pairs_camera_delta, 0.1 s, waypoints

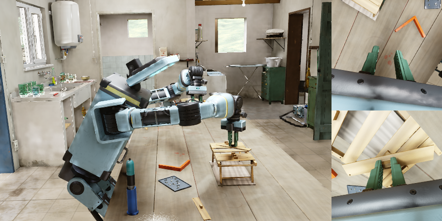R 333 165 1562, 4 98 19, 79 9 -60, 17. L 181 -19 1828, 3 99 -14, -96 -1 -28, 32. Base. Camera 1416, -3 -98 -20

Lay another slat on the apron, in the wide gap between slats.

R: position x=+0 y=-8 z=+39 rotation rx=-0.5 ry=-15.7 rz=-3.2 grip=-17 | L: position x=+0 y=+1 z=+0 rotation rx=+0.1 ry=+0.0 rz=+0.0 | base forward=+0 left=+0 turn_left=+0.0
